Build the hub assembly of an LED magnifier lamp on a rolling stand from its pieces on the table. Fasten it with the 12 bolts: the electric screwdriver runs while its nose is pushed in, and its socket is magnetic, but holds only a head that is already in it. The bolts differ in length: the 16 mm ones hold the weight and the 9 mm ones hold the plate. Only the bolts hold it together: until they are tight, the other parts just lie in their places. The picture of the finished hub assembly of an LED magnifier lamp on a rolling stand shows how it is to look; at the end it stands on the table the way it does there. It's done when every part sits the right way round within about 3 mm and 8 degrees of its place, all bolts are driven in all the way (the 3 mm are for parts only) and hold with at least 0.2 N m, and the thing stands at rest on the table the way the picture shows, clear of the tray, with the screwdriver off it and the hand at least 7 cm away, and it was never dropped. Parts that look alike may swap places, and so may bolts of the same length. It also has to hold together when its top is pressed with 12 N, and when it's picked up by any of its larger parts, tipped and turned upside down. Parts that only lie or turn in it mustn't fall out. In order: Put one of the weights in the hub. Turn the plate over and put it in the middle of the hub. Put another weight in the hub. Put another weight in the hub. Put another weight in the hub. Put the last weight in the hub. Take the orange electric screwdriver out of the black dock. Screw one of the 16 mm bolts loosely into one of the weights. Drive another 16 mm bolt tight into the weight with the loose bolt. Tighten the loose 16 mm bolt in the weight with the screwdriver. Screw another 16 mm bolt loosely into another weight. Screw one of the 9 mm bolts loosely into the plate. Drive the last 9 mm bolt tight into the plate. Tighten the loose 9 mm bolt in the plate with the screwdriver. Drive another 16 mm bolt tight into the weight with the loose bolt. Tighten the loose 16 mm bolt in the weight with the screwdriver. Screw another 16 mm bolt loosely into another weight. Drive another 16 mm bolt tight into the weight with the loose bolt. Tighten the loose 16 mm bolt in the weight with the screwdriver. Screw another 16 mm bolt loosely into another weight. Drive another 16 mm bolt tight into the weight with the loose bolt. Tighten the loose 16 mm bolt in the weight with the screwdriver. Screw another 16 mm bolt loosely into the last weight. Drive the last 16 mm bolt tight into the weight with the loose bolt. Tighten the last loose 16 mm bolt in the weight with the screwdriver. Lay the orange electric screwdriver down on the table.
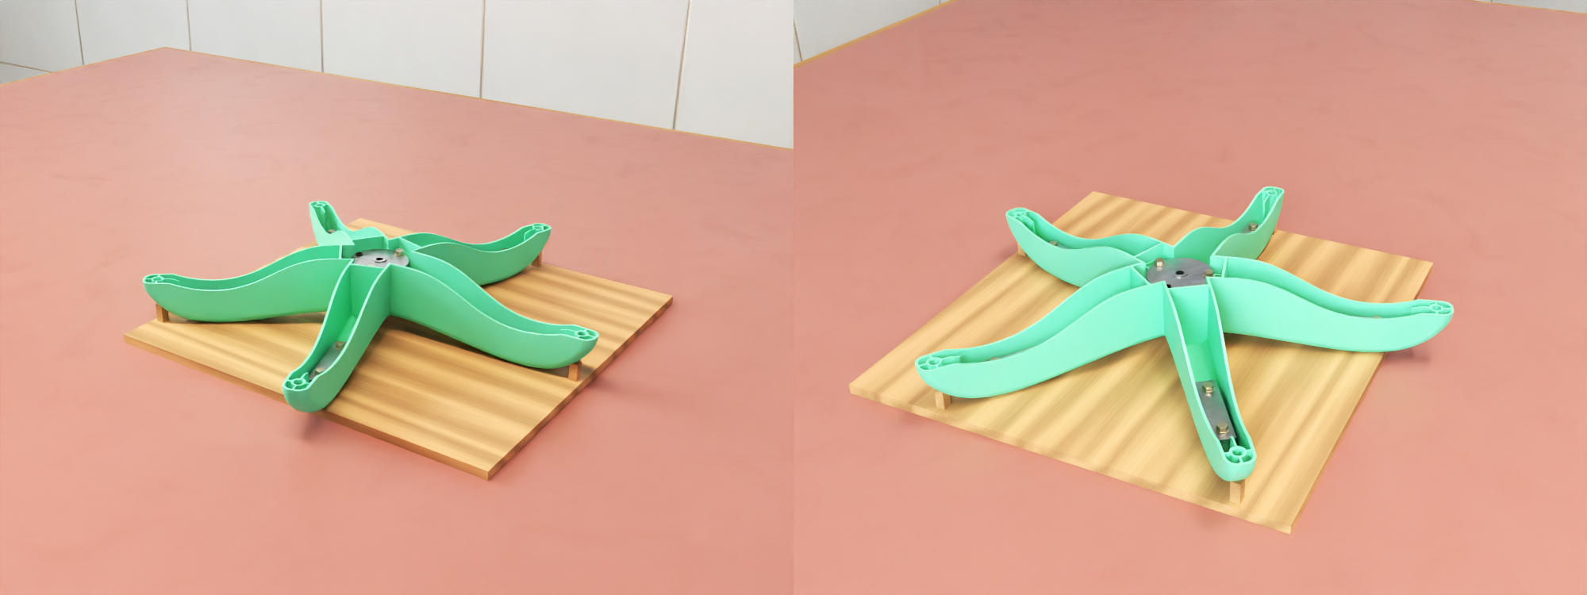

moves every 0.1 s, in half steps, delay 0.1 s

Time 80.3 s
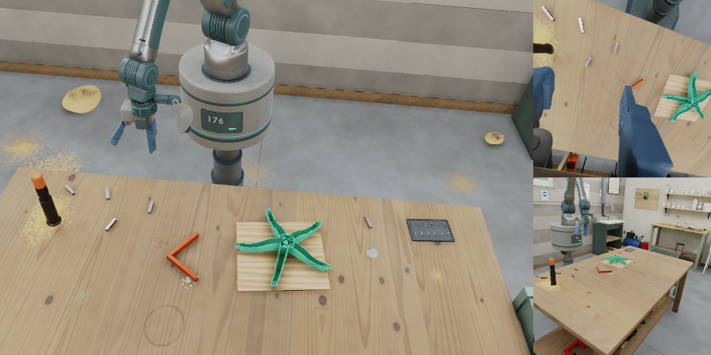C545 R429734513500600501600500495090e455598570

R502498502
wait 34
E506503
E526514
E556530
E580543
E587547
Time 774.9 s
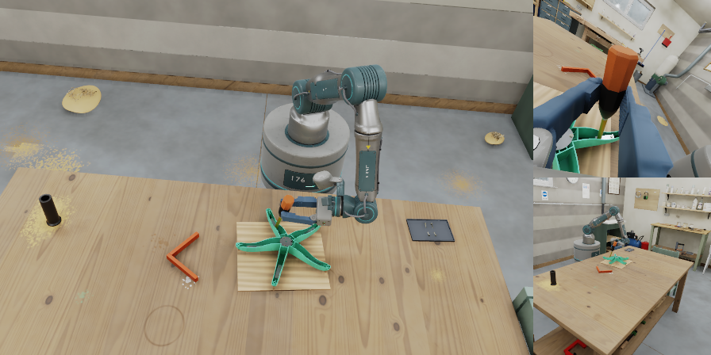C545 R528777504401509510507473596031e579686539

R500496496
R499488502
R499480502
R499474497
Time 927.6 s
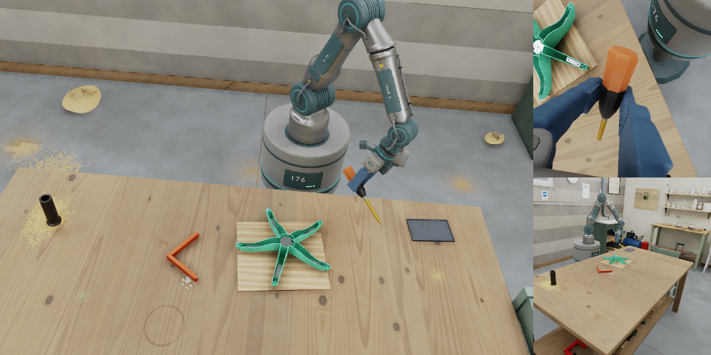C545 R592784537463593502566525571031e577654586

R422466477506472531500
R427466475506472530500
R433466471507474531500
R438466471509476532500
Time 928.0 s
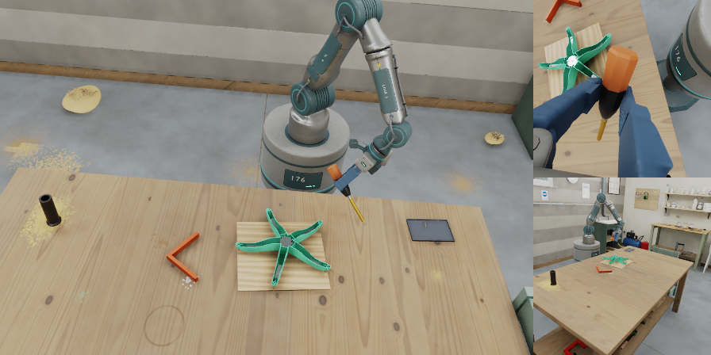C545 R575777531443582496542533584031e575654586

R443468471509476531500
R446470470510476531500
R449470471510476530500
R454470472512476532500
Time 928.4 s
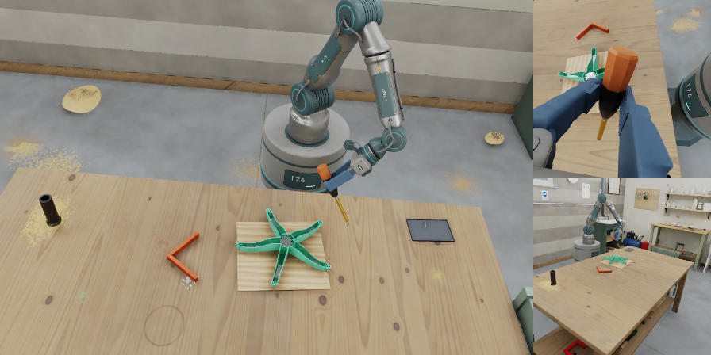C545 R563771524429569490520533592031e575655583

R456472474512478532500
R462474473513480532500
R465476471513480532500
R470478469514480532500
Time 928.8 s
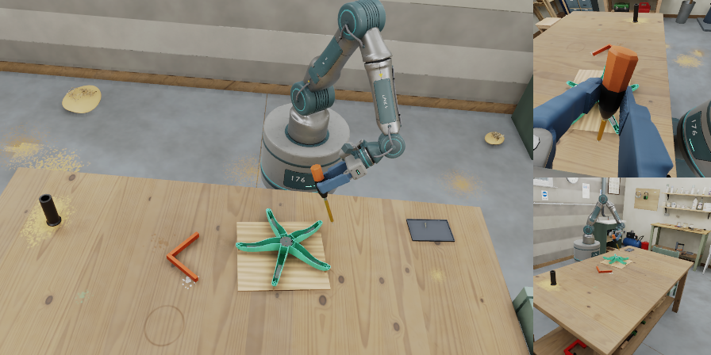C545 R554766518417554484498527596031e577657579

R474480469514480532500
R476488472516482531500
R478496474516484528500
R481504477513486525500
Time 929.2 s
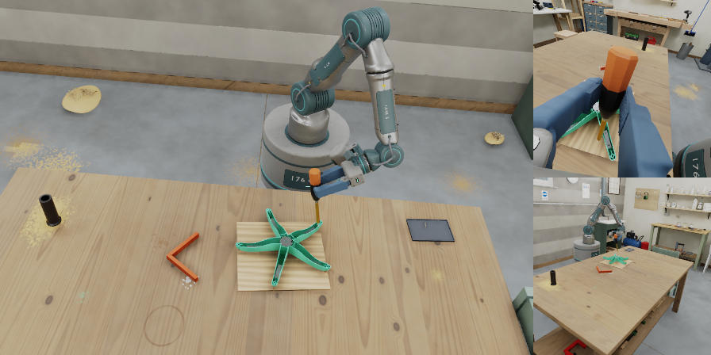C545 R549763512410538477482516597031e580660572

R486508480510488521500
R490518488508492514500
R493522494504496507500
R496516499501498502500
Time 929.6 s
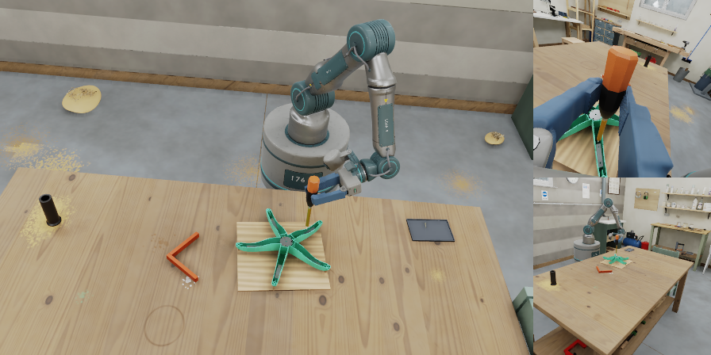C545 R546765507407525472472502596031e583666565

R499504502
hold
hold
hold
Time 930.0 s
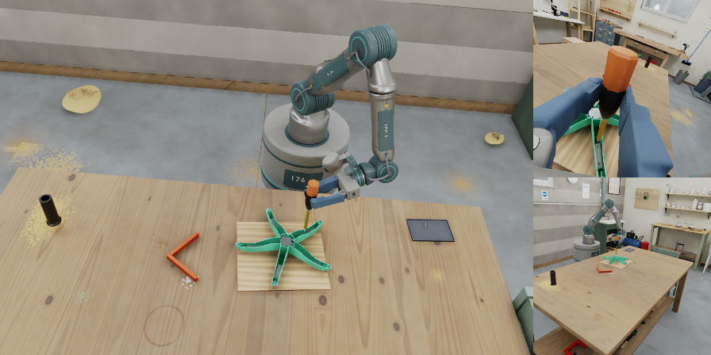C545 R546768507407524471471500596031e585667563

hold
hold
hold
hold
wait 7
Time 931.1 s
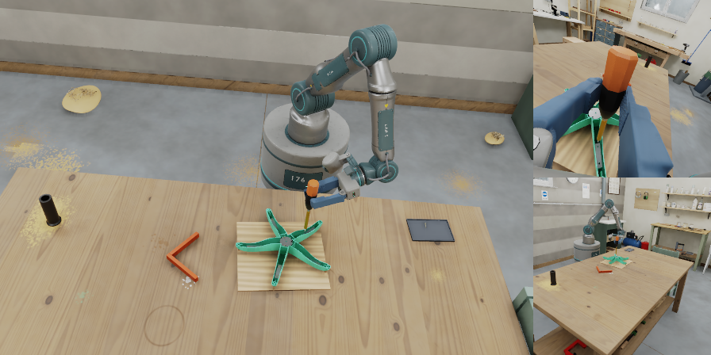C545 R546768507407524471471500596031e585667563

hold
hold
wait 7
R501500504
R502502507
